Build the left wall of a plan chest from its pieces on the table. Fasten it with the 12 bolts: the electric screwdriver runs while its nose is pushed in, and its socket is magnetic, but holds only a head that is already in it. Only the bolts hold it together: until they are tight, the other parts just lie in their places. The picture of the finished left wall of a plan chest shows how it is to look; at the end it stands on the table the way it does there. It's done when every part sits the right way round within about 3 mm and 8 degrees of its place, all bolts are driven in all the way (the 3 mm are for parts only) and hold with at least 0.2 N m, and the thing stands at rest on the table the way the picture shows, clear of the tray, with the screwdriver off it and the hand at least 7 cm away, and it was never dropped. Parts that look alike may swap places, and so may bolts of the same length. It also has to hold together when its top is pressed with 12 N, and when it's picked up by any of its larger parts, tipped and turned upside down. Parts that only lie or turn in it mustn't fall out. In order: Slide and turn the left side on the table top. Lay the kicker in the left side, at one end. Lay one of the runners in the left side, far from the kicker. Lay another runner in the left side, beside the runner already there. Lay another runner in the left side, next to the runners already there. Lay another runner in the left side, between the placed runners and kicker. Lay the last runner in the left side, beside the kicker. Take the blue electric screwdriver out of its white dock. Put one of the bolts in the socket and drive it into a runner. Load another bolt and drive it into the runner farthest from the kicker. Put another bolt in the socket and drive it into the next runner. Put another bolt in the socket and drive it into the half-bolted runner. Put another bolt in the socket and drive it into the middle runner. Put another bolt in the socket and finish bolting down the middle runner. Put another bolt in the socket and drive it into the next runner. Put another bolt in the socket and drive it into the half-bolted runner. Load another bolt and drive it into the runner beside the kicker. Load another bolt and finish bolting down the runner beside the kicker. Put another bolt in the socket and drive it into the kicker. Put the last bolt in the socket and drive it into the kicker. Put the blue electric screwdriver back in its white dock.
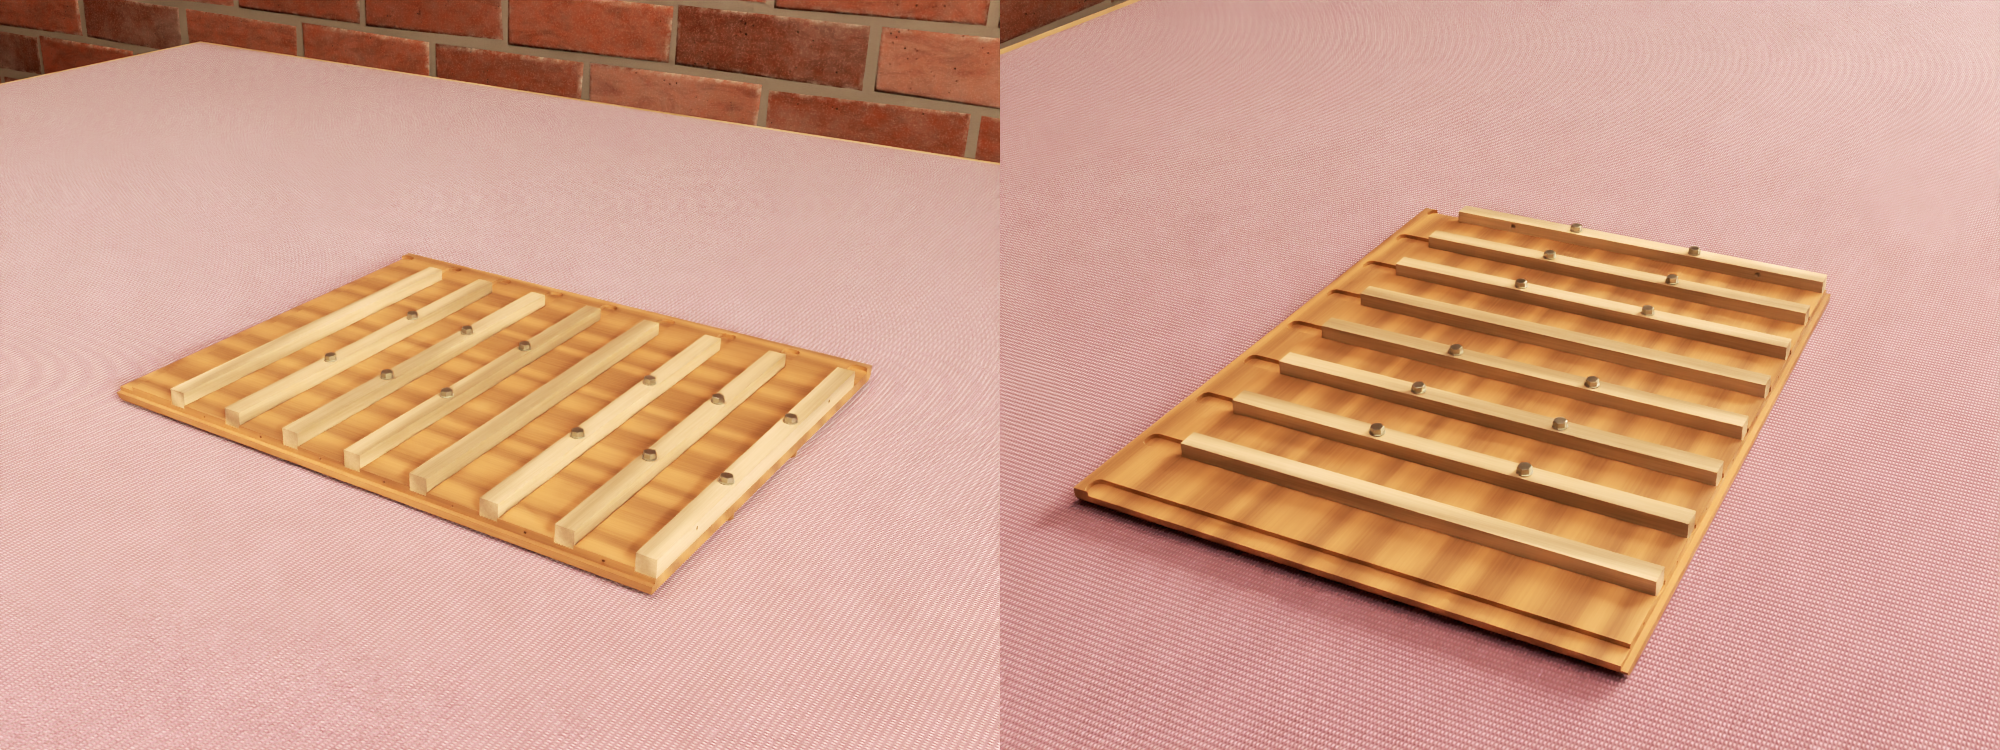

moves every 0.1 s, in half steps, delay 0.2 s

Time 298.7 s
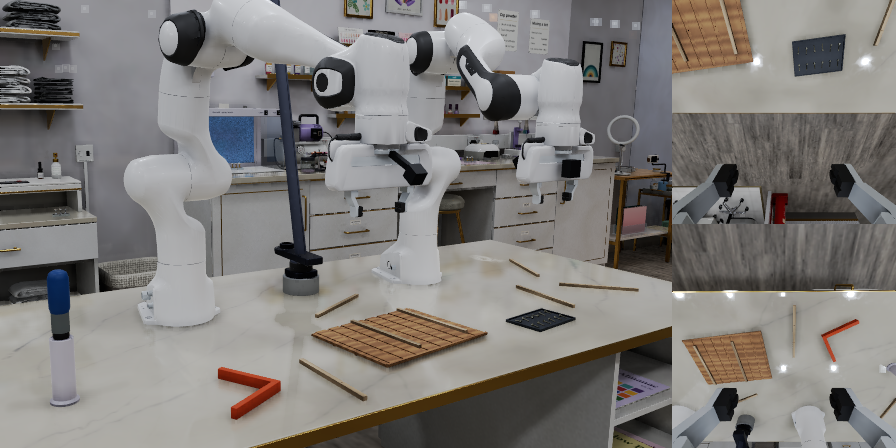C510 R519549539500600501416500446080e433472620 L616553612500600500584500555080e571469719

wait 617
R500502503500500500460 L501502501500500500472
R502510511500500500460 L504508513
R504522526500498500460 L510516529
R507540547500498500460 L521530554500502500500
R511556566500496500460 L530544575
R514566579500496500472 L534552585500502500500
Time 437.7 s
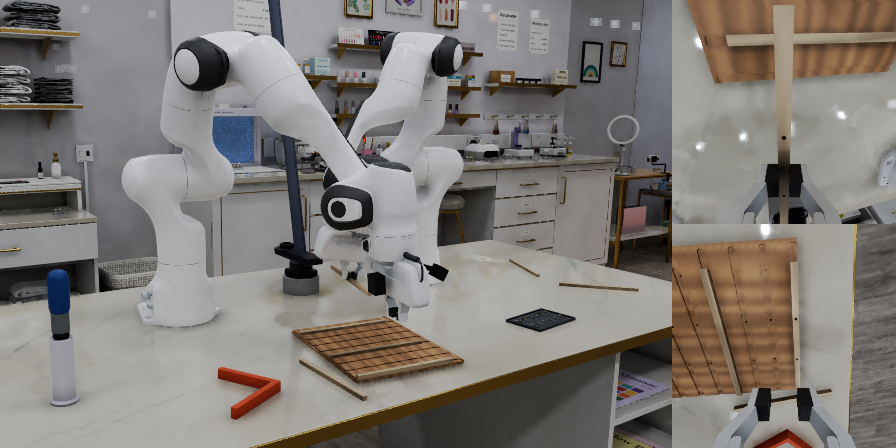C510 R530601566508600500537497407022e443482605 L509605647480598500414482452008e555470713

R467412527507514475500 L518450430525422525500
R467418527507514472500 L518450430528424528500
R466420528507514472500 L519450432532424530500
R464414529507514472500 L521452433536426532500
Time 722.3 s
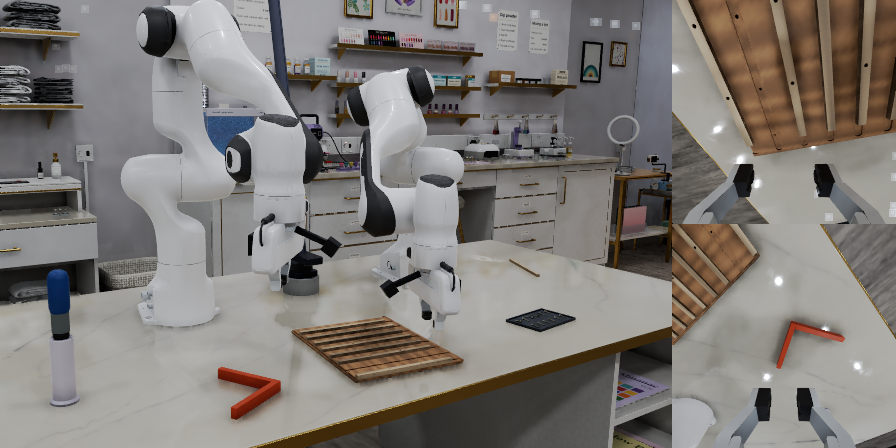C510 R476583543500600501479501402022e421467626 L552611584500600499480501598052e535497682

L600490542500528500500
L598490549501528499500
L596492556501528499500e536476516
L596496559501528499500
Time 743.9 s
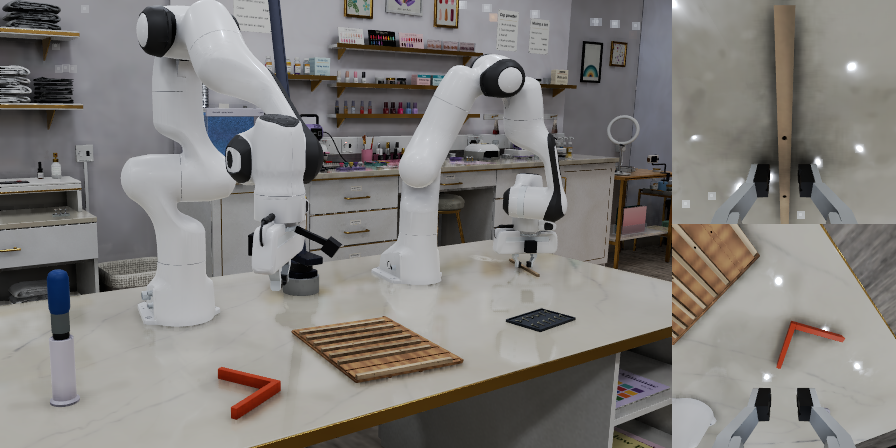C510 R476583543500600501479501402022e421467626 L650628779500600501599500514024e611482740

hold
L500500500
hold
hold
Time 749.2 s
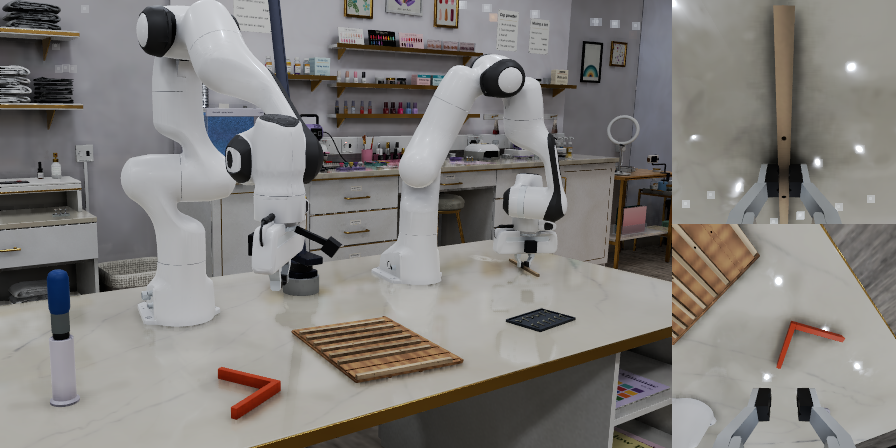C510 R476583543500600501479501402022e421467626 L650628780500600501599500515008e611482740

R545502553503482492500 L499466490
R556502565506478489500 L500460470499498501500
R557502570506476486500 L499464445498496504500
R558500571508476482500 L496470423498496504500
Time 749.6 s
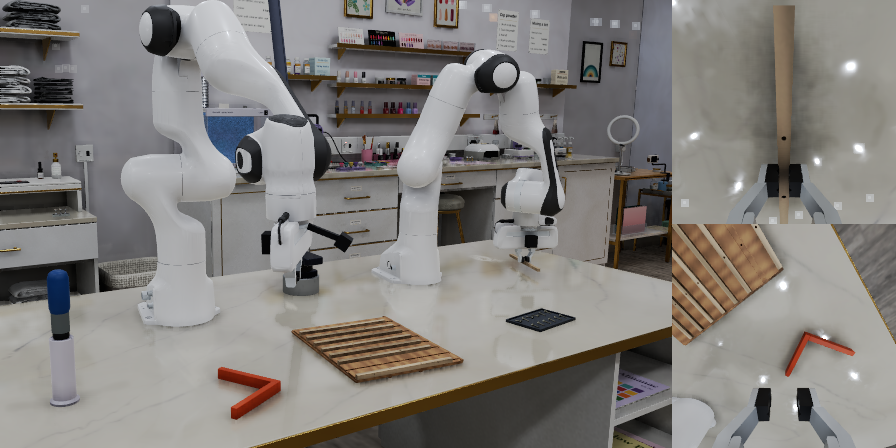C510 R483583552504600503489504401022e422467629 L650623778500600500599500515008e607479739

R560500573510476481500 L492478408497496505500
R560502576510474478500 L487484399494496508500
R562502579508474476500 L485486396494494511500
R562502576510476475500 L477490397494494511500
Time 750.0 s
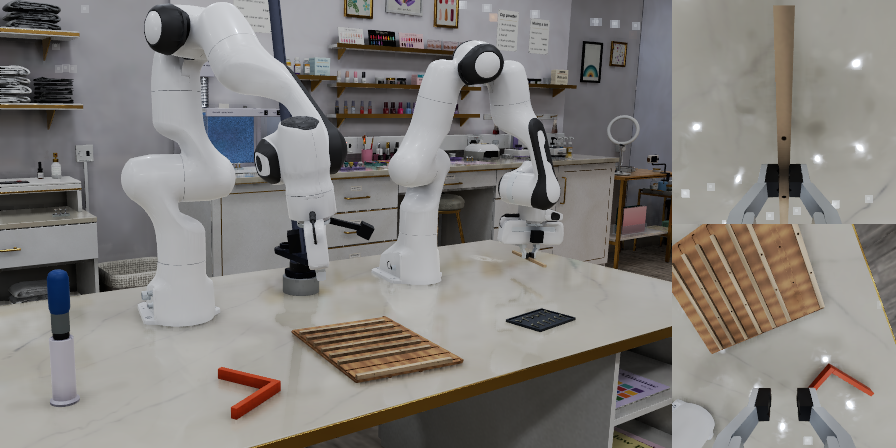C510 R495583567515598511508510401022e423466633 L649617762497600498598504519008e596473735

R564502574510478472500 L476494398492494509500
R563502573509478471500 L470496401491494511500
R561502574507476469500 L469496402491494514500
R561500574508478466500 L464494403491494516500
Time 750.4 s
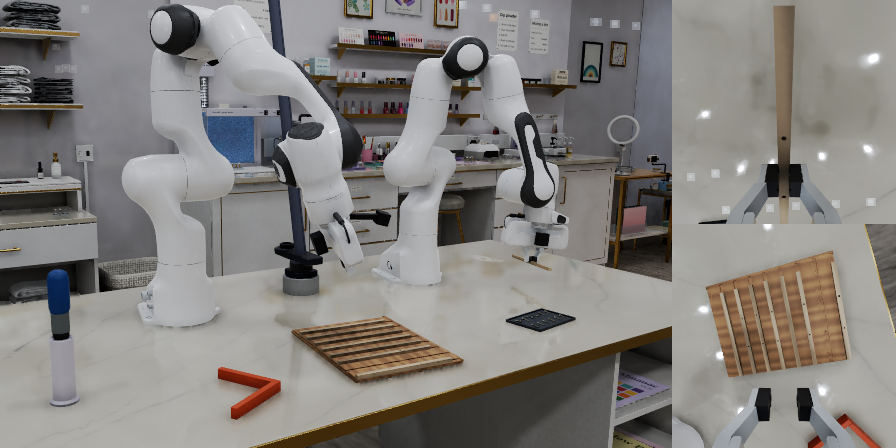C510 R509583583531593521527513405022e424466636 L644616740489599494597512523008e588470733

R561500574508478466500 L460490401489494518500
R558500571508480466500 L457488401489492518500
R557502567508482466500 L454486404489492518500
R548500556506486471500 L454486407489492521500
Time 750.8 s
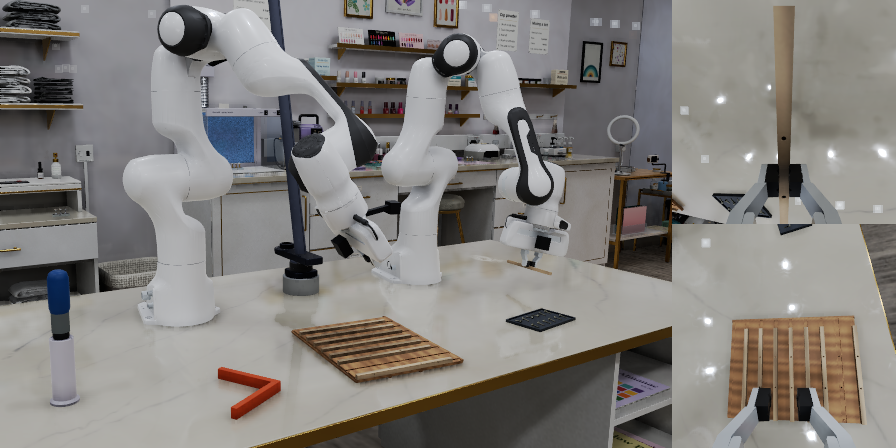C510 R522583598547582531545508411022e427466636 L636614720479597487593524527008e584468732

R536500540504490478500 L454488407487494522500
R521498521502494487500 L454488404487494522500
L454486404487492522500
L451484407487492522500
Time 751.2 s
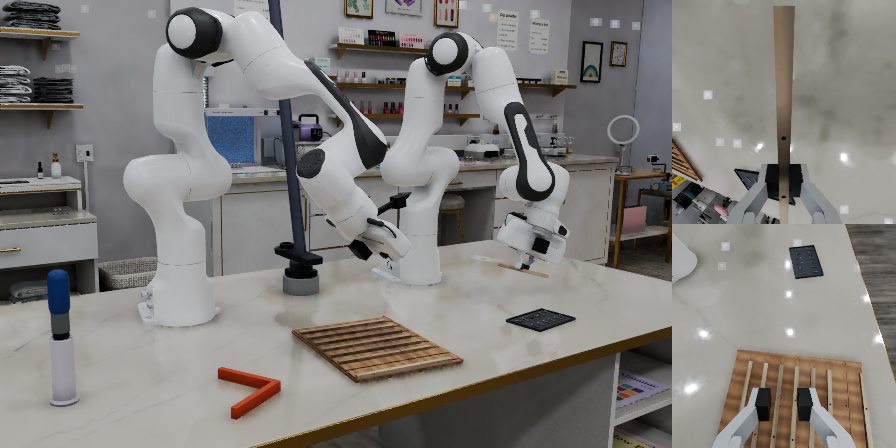C510 R531583609559571539554501416022e430468634 L626612700466592479587539530008e581468730

L450484408487494522500
L448484409487494522500
L447486411487494522500
L441488410487494522500
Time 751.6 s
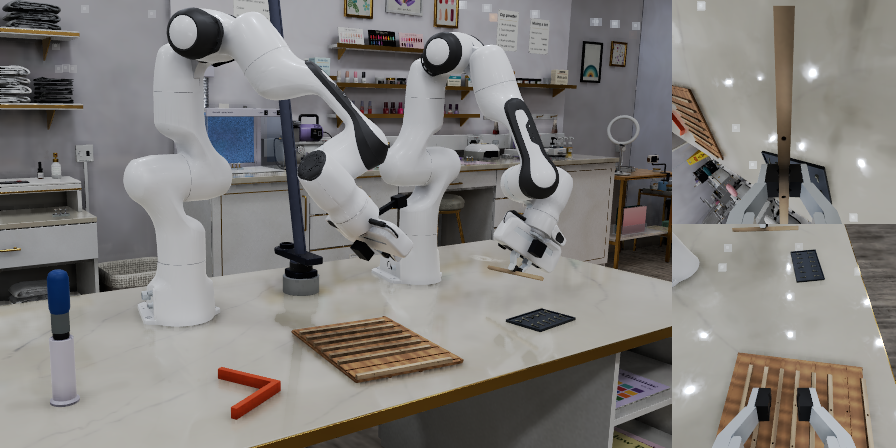C510 R531583609559571539555501416022e431468634 L615609681453583471578554531008e580468726

L438490410490494522500
L435488413490496522500
L435486416489496521500
L432488418489494521500
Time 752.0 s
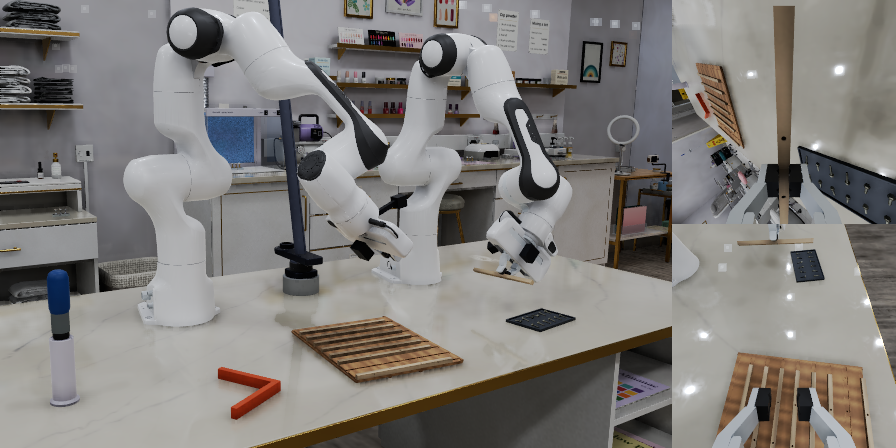C510 R531583609559571539555501416022e431468634 L603607662442573464567568530008e579470720

L428488420489494521500e486510464
L425490422490496519500
L423492426490496519500
L419494430490496519500
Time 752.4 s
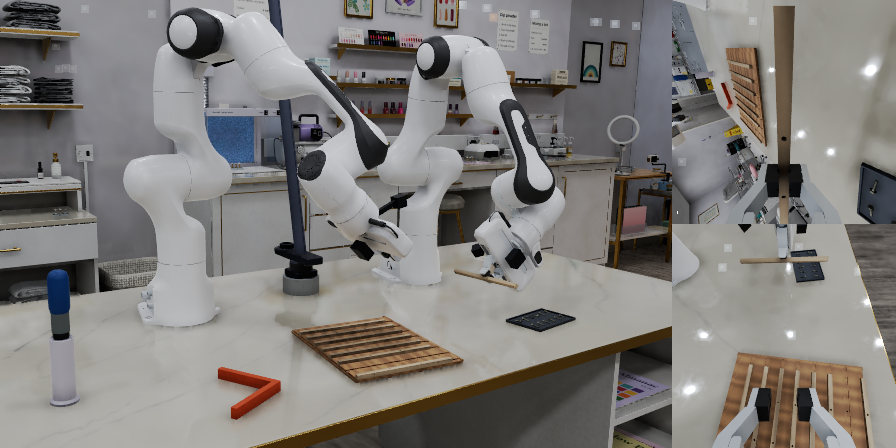C510 R531583609559571539554501416022e431468634 L588604646433561458555579527008e577471713

L416494433490496519500
L414492437492496518500
L415490441492496518500
L415490450491496516500
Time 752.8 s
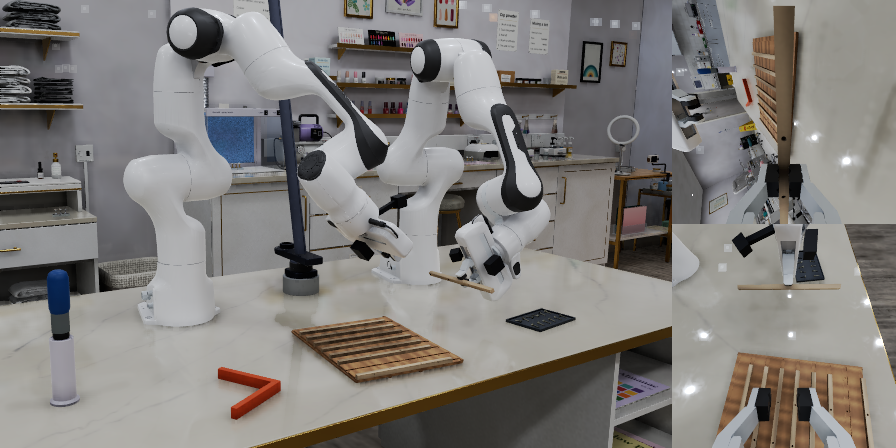C510 R531583609559571539555501416022e431468634 L570603632426549454543587524008e574474706

L415492456491496516500
L428496465494496514500
L448498474495498510500
L473498484497498505500
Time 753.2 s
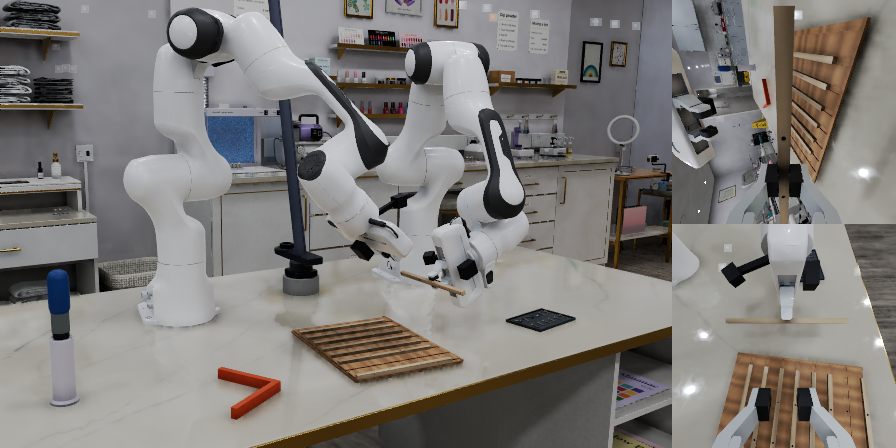C510 R531583609559571539555501416022e431468634 L552601622422538450532593520008e570476701

hold
hold
hold
hold
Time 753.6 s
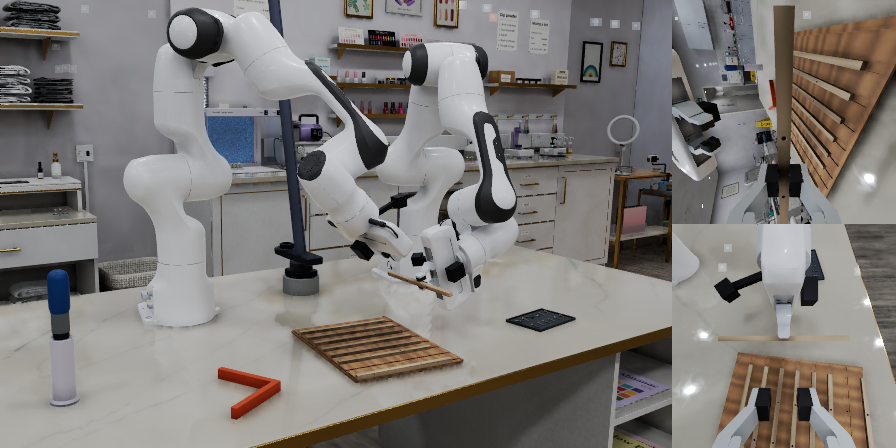C510 R531583609559571539554501416022e431468634 L547600619421534449529594519008e569477699

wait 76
R497500497 L499500496504498499500
R489500488500504506500 L496498487513496496500
R477500472499508514500 L490496474526492490500
R463500455497512524500 L484494461545484484500
R450500438495516531500 L480492451555478480500
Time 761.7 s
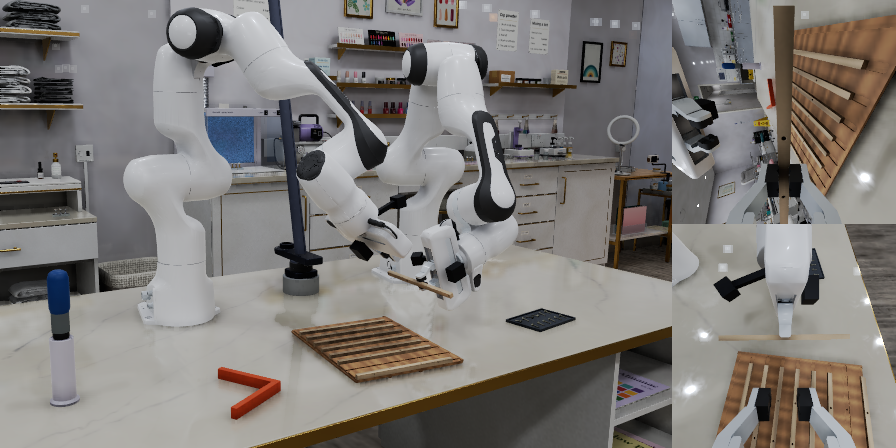C510 R530583608558571539554502416022e430468634 L547600618422537449529593523008e568477699

R443500427492518534500 L482490447555474478500
R439500423492520534500 L486492448551474476500
R436500426492522534500 L486494451545472478500
R438498424491524532500 L487496453541470480500
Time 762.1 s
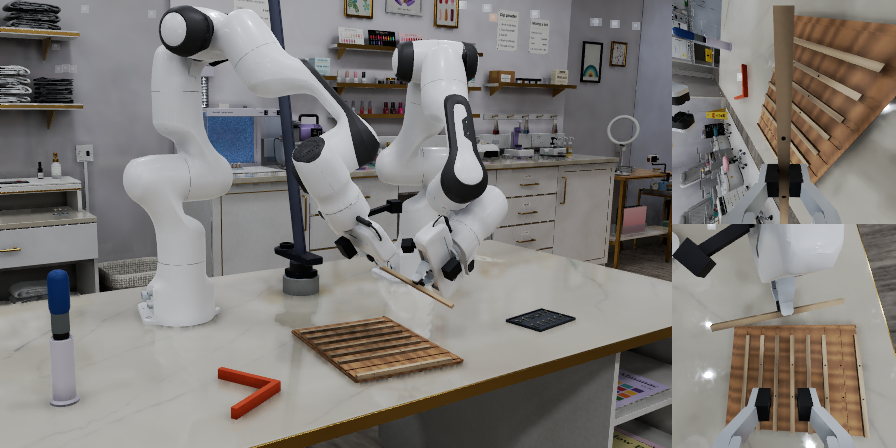C510 R521583596546583531543509410022e427467635 L544599609434563458533574558008e562476701

R439498426491524529500 L486496454536470481500
R440498424491522529500 L485498457532470479500
R439500423490524528500 L485500457529468479500
R438502424490524525500 L484502455529466479500
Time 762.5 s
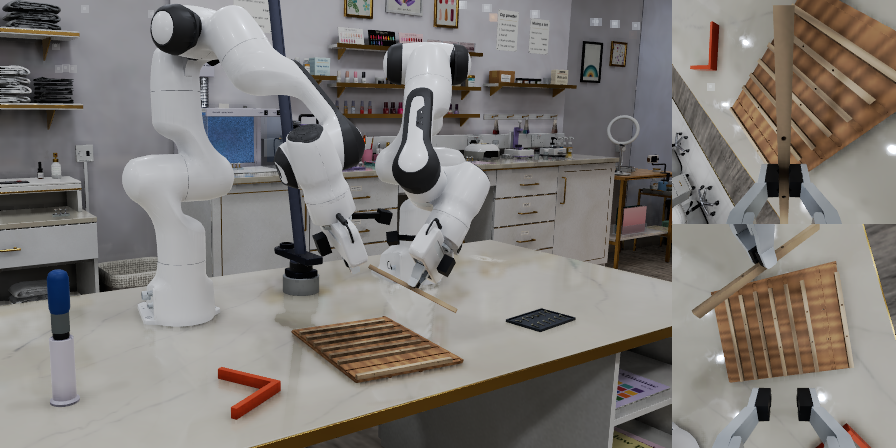C510 R509583583532592522527513405022e424466635 L541598601450581469529549582008e557478698

R436500426490524522500 L483504451528464480500e452526473
R439496426490524522500 L482510449528460480500
R442498426492524521500 L482522444528456477500
R443500427492524518500 L482536441527452476500
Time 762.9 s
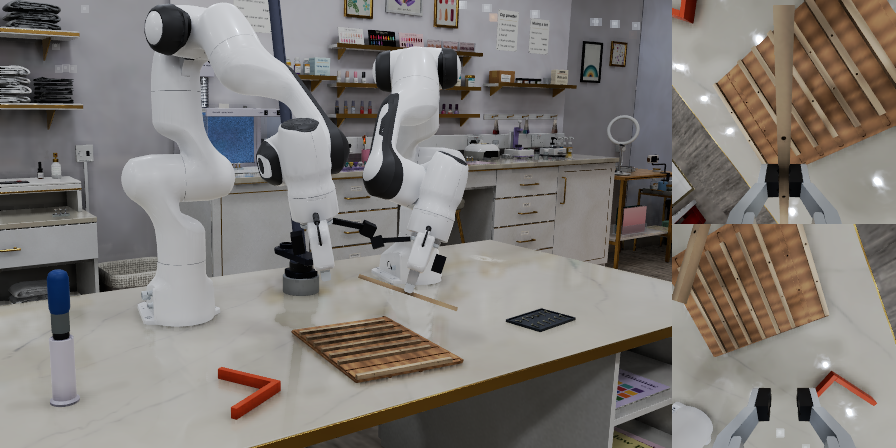C510 R496583567516598512508510401022e423466633 L538598592469593480513525596008e549482693

R444500432494524514500 L481554439523452477500
R449498441494522511500 L483566442517454480500
R461500454495516507500 L486578451511462485500
R477500472497508503500 L486576464506472489500
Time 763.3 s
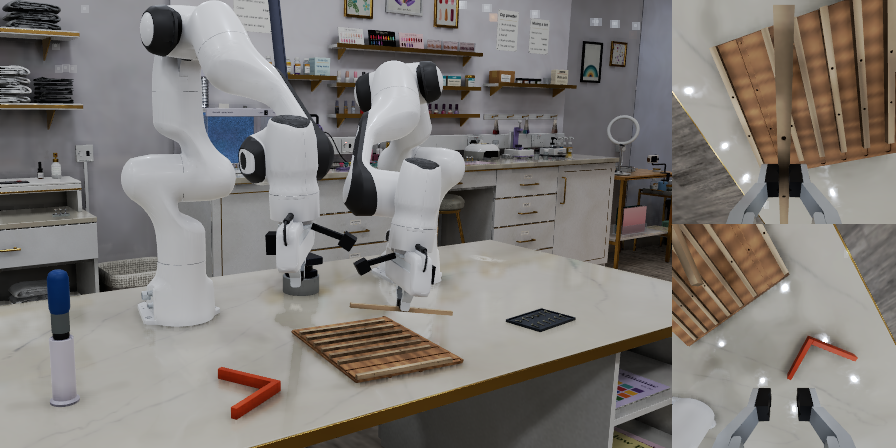C510 R482583550503600503487504401022e422467628 L533604578491599495478503597008e537495683

R491500487499504501500 L491566478503484495500
R497500497 L496548490499492499500
L500530497
L500516500
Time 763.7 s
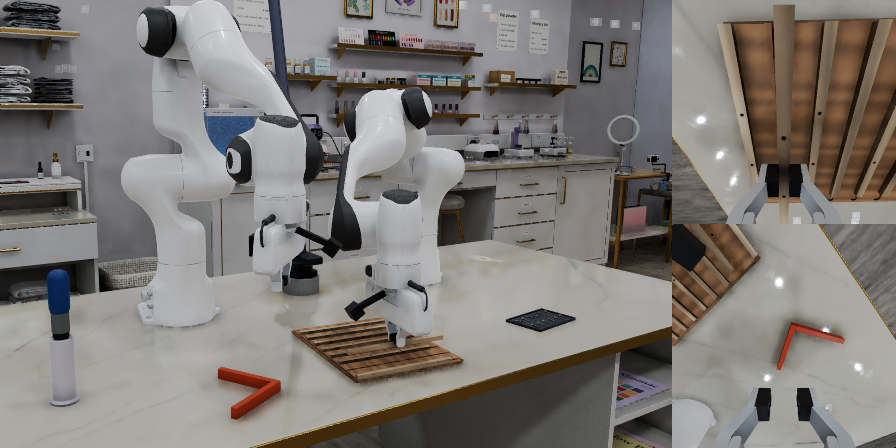C510 R476583543500600501479501402022e422467625 L530619570500600501457500590008e531512674

hold
R500500500 L501502501
hold
hold
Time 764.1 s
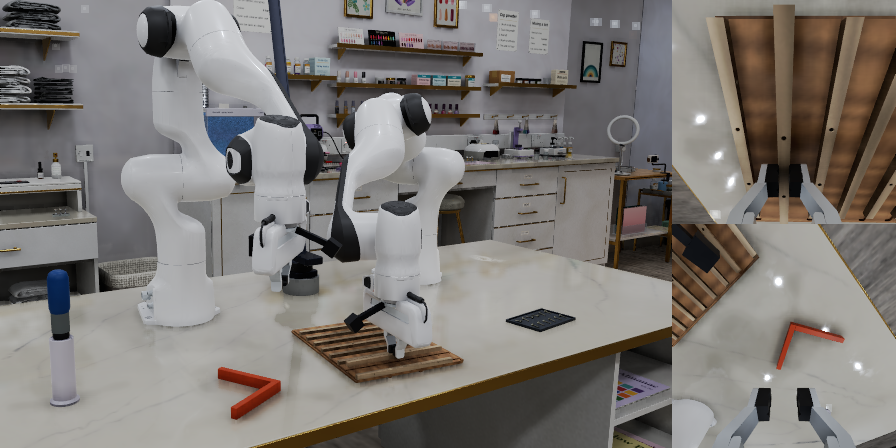C510 R476583543500600501479501402022e422467626 L530623570500600499456501590008e531514673

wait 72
L500502500497500497500
L500504500493500495500
L500508500486500494500
L501508499483500493500e471500513
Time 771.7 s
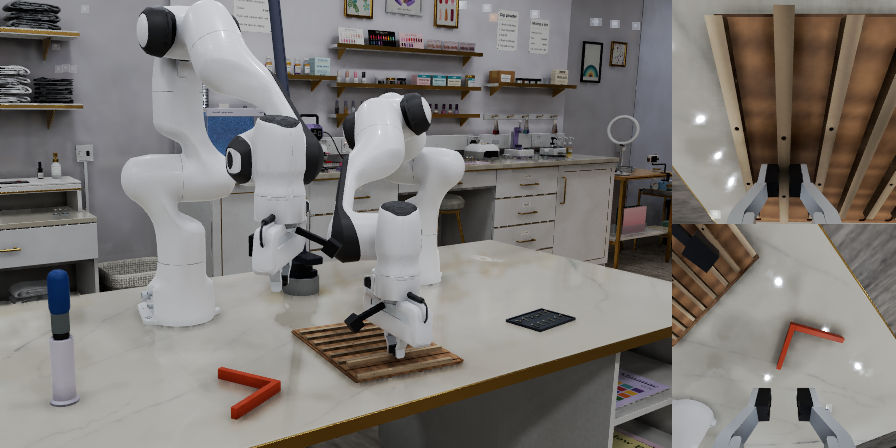C510 R476583543500600501479501402022e422467626 L530623570501600499456501590008e530514673

L500508500485500492500
L500506500489500494500e472506511
L501504499493500495500
L499504499
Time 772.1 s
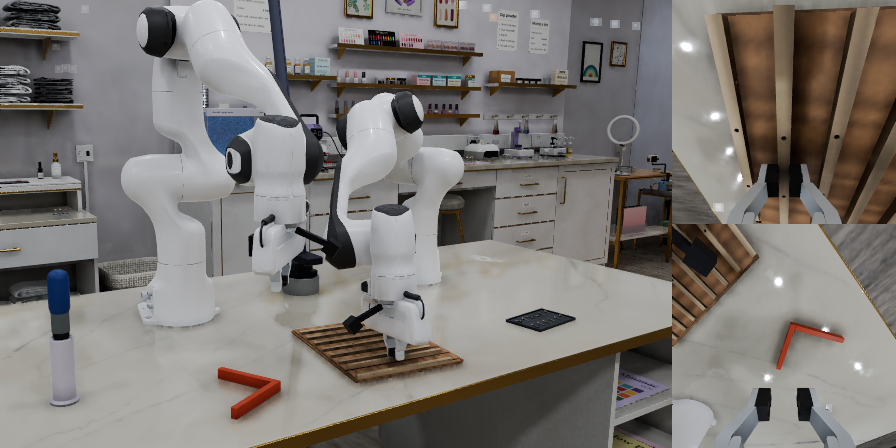C510 R476583543500600501479501402022e422467626 L530625570505599489456512589008e526514675

hold
L500504500
hold
hold
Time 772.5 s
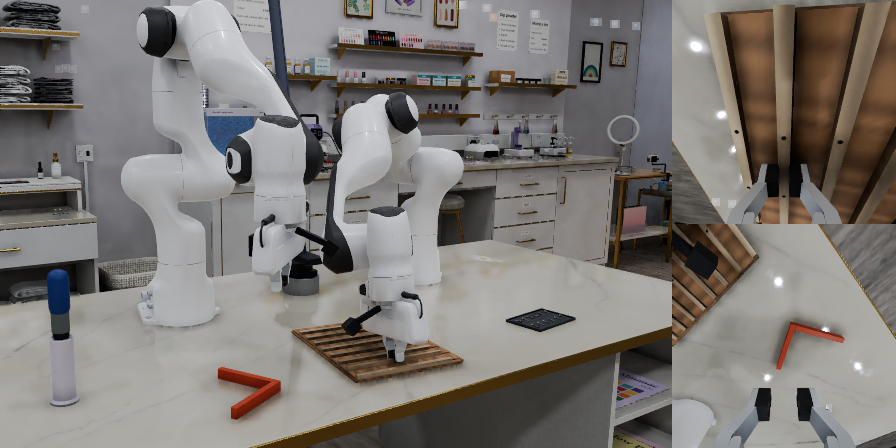C510 R476583543500600501479501402022e422467626 L530626569507599486456516589008e524515676

L500504503
hold
L500504503503500500500
L500504503504500502500
L500504503508500503500
L500504503512500505500
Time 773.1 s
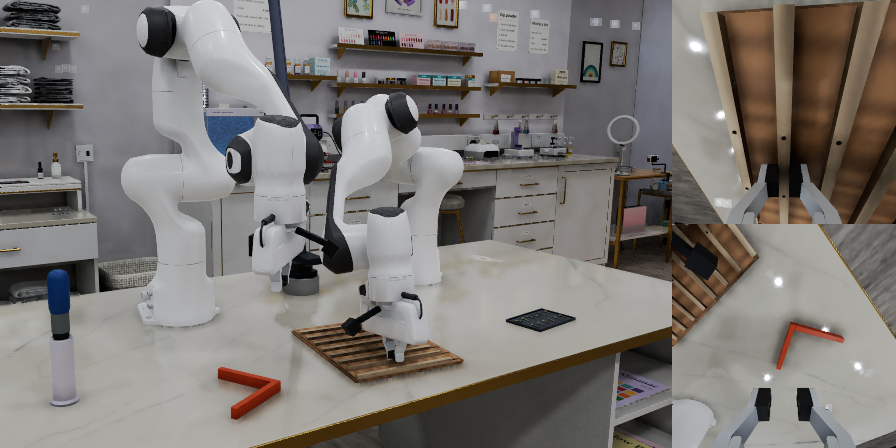C510 R476583543500600501479501402022e422467626 L530626570507599486456515589008e524515676

L499502501515500508500
L499502501514500506500
L500502500511500506500
L500502500507500505500
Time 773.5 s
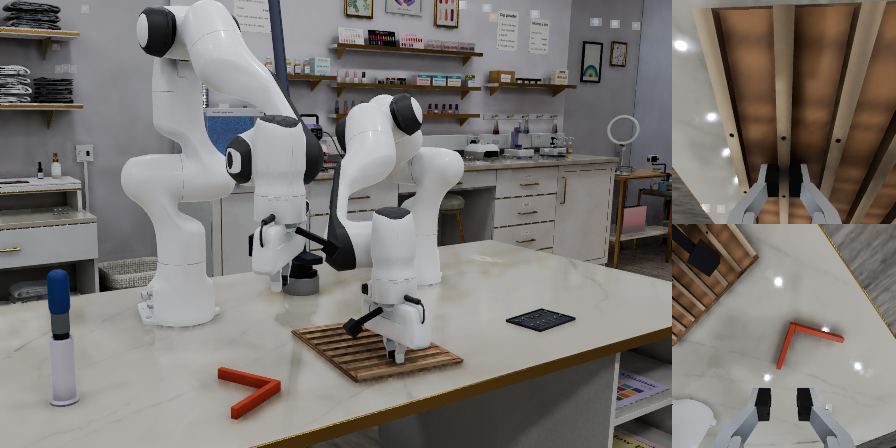C510 R476583543500600501479501402022e422467626 L530626570503600494456507589008e526516674

hold
L501502499501500501500
hold
hold
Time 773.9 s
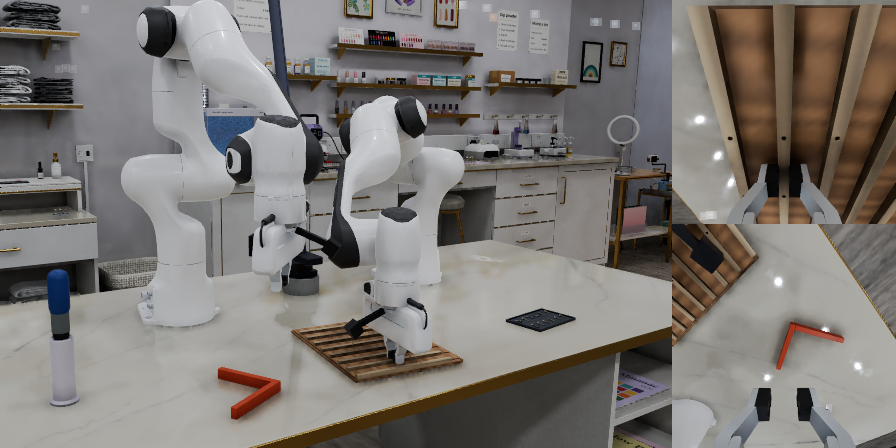C510 R476583543500600501479501402022e422467626 L530626570500600500456500590008e528517673

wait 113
R499498499500500500540
R489492497500500500540
R474480491500500500540
R453464483499502499535 L500500500500500500500
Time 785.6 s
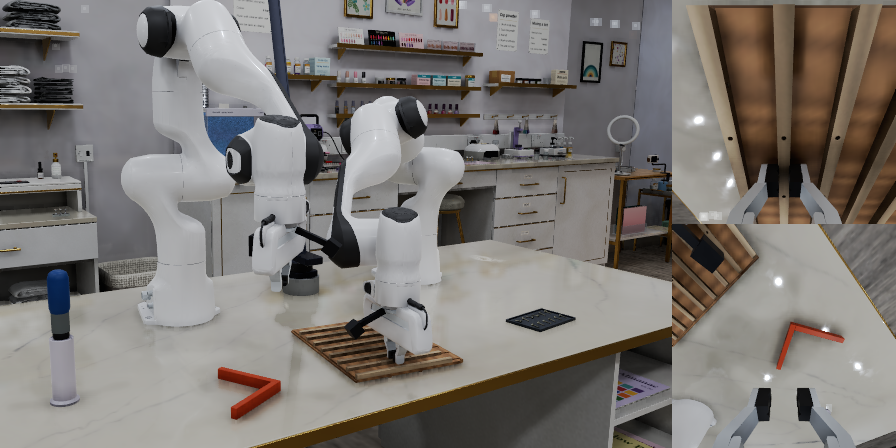C510 R476583543500600501479501402022e422467626 L530626570500600500456500590008e529517673

R433450476499504499500 L500500500500500500514
R419448473499506499500
R414452473499506499500e484494536
R411460472499506499500
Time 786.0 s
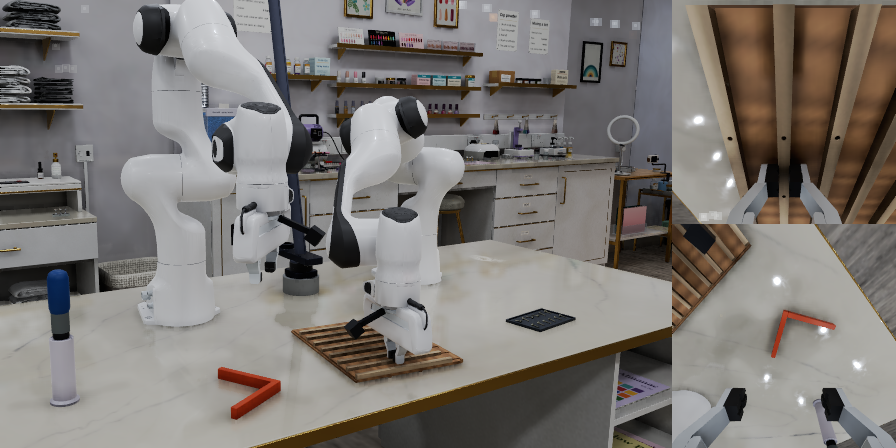C510 R467576540501600500478501403066e418466631 L530626570500600500456499590008e529517673

R409462474499506499500
R406468476500506497500 L500494500
R404470476497506497500 L500486500
R398476479497508497500 L499472499
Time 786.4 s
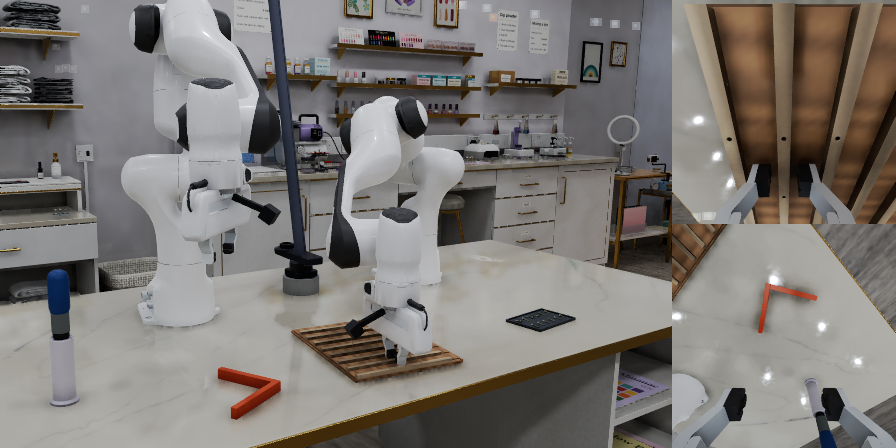C510 R449567534503600499474500404066e415465638 L530627570500600500456499590022e529517673

R395480481497508497500 L501458501500502500492
R394488487497508494500 L511452509501514499500
R394492493497508494500 L523456517501530499500
R393496497496510493500 L536474532500552500500
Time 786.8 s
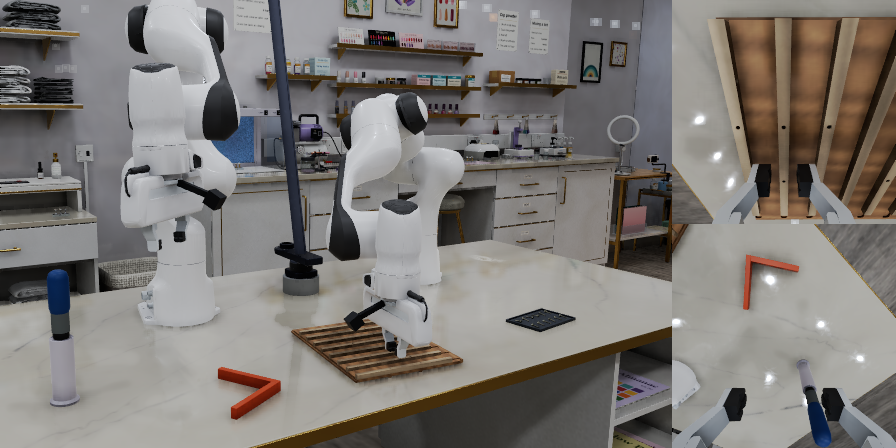C510 R428562530506600498469500405066e411465641 L530621570500600500456500590021e529514674

R394496498495510491500 L548488545501568501500
R395500497494514487500 L556498554501578501500
R401508495491518481500 L556500554500580500500
R419520487491522475500 L556500554500580500500
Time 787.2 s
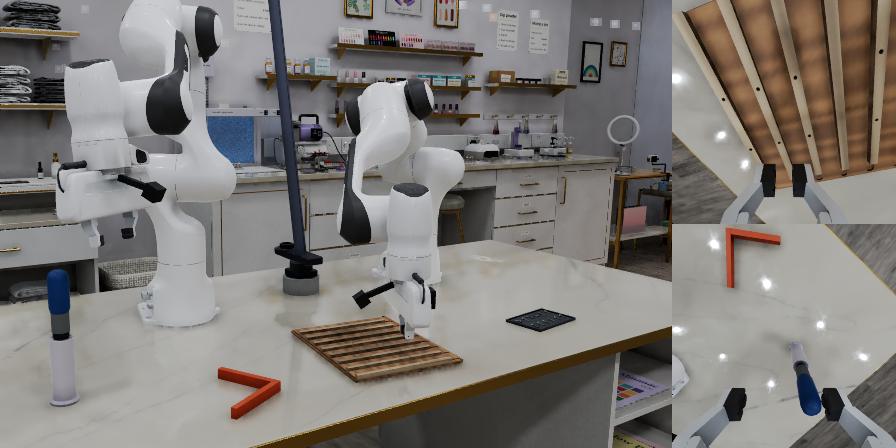C510 R405560529512599494463499407066e408464642 L537615576500600500490500599014e533504678

R441528483490522474500 L555500553501580499500
R468536485492516483500 L557498551501580499500e536466519
R483538493495510491500 L555498553503580500500
R499532499 L557498551501580501500
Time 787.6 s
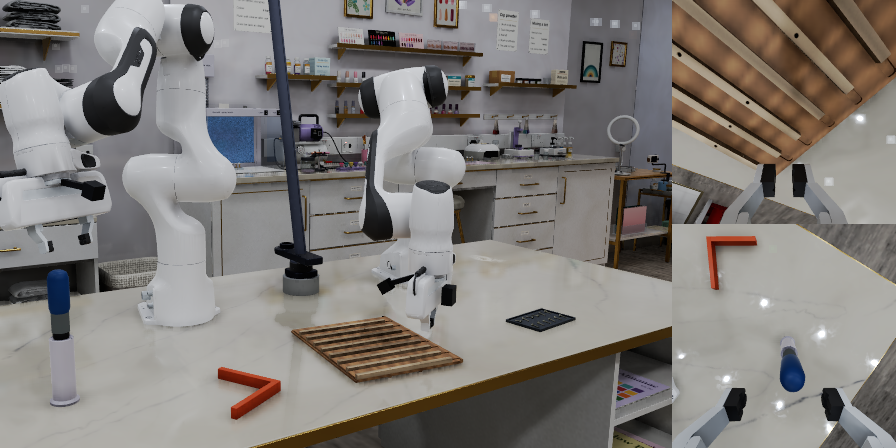C510 R388564527527595485451501413066e405465638 L550615587500600500548500588014e542494682

R500522500 L555498553501580501500
R503510500500500500500 L555500553500580500500
L554502551500580500500
L554504551501580499500
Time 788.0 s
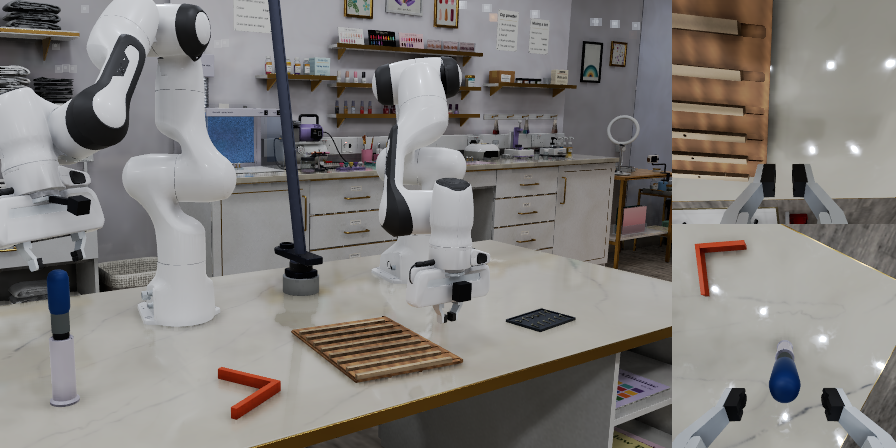C510 R386570526530594482447501415066e404465633 L561615598500600500589500546014e551488686

L554502551501580499500
L557502551500580500500
L557502551501580501500
L555500553501580501500
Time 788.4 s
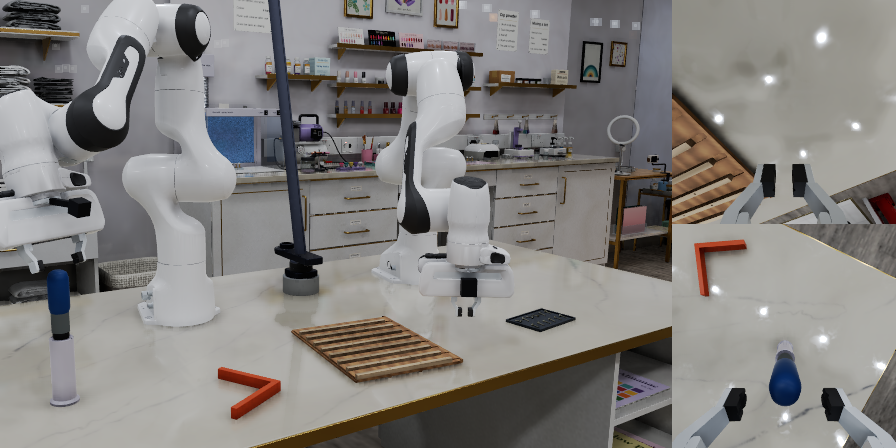C510 R387571526530594482447501415066e404465633 L573615609501600500599499487014e559483690

L555498553500580500500
L559500554500580500500e531486526
L559502554501580501500
L559504551501580501500
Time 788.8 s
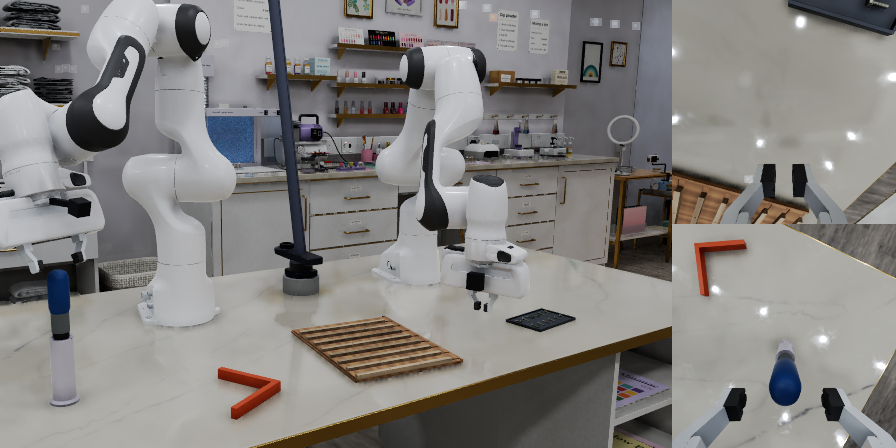C510 R387571526530594482447501415066e404465633 L584615619501600500575499434014e568479696

L558506550500580500500
L555506553500580500500
L554506554500580500500
L555510553500580500500
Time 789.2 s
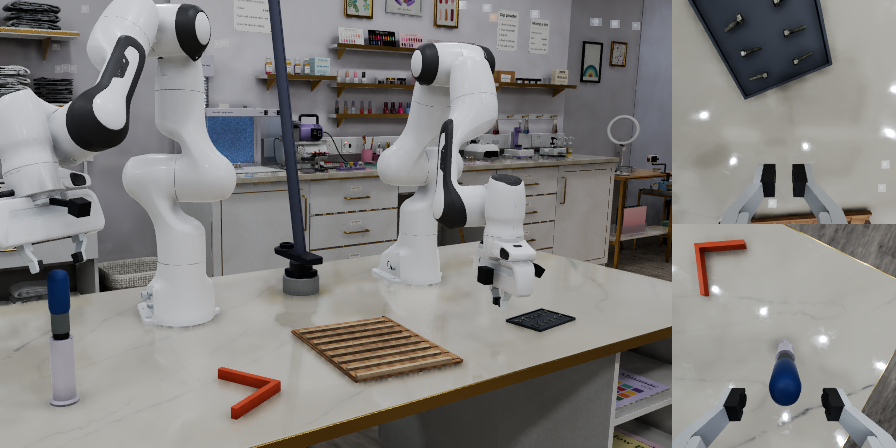C510 R387571526530594482447501415066e404465633 L596616630500600500524500403014e575477701

L556514554500580500500
L554516554500578500500
L548518551500572500500
L536522537501554501500
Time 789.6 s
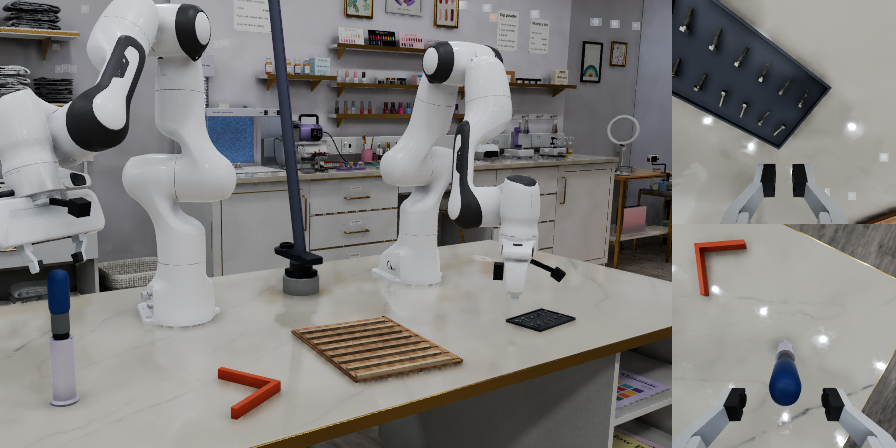C510 R387571526530594482447501415066e404465633 L608618641500600499465500406014e582476705

L526524523501534501500
L514520509501516499500
L505514503
L499508499500500500500
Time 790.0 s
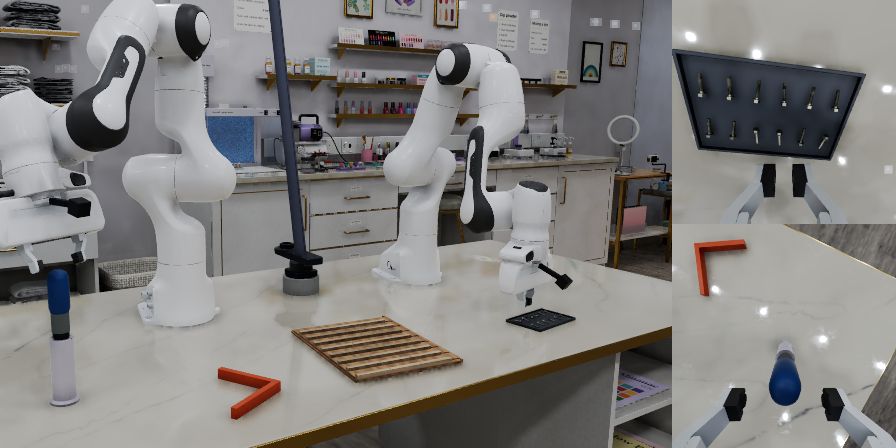C510 R387571526530594482447501415066e404465633 L615622649500600500430499429014e590478707

hold
L500500500
hold
hold
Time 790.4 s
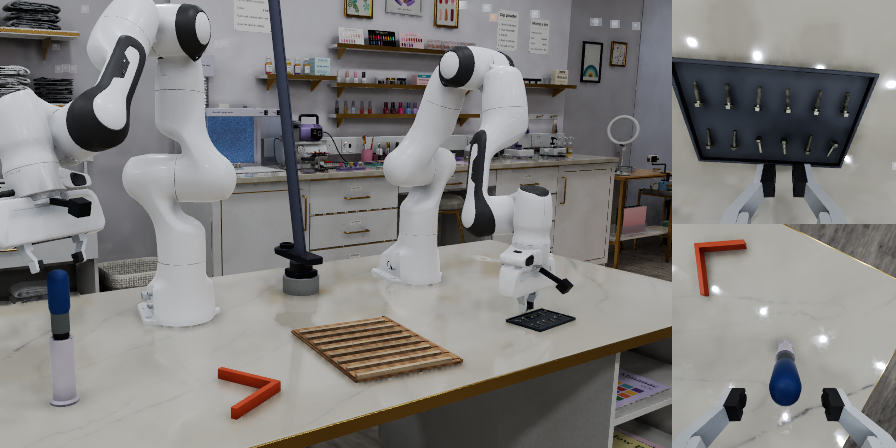C510 R387571526530594482447501415066e404465633 L616624650500600500428500430014e591479706

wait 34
R500502500
R499508499
R499516499
R497524500
R499530501
R499532501
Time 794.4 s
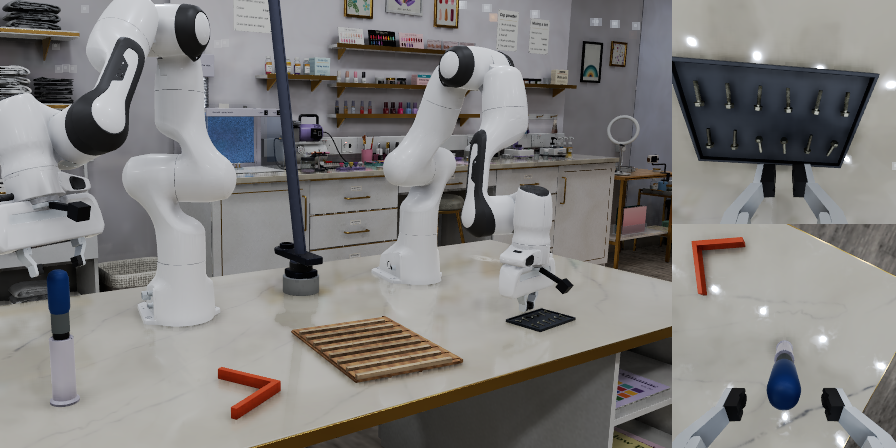C510 R386572526530594482447501415066e404465632 L616624650500600500428500430014e591479706

R500528500
R500524500
R500520500
R499518501
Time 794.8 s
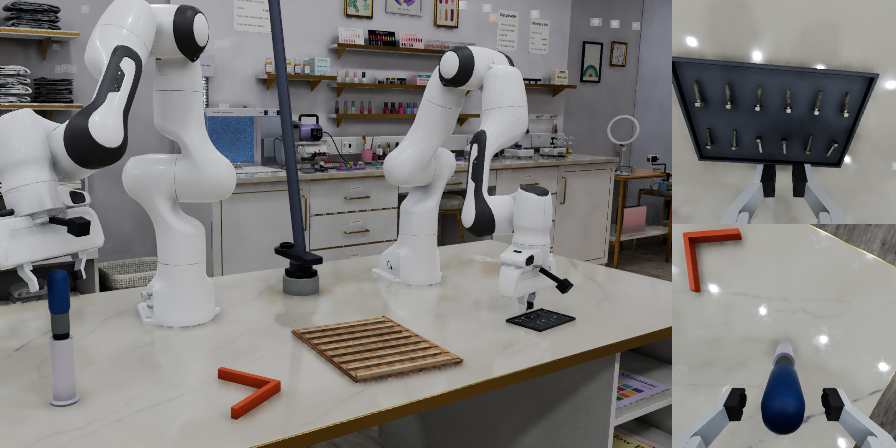C510 R386578526530594482447501415066e404466628 L616624650500600500428500430014e591479706

R500514500
R500510500
R501506501
hold
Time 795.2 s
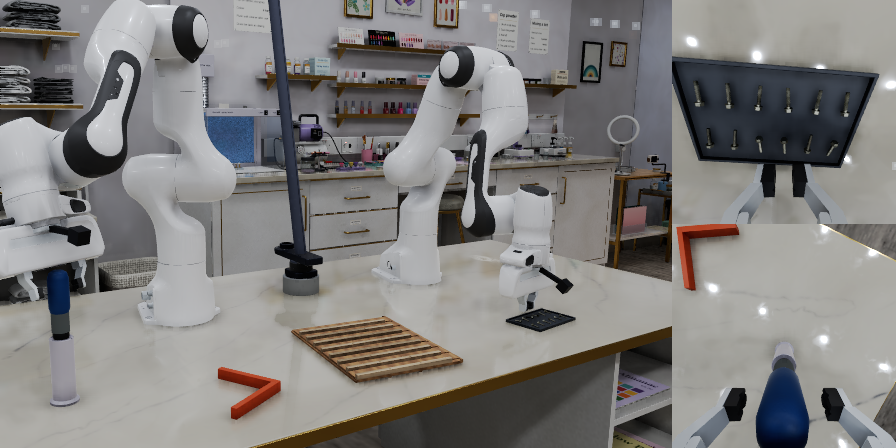C510 R386582526530594482447501415066e404467625 L616624650500600500428500430014e591479706

R500500500
R499500499500500500460
R499500499500500500460
R500500500500500500460
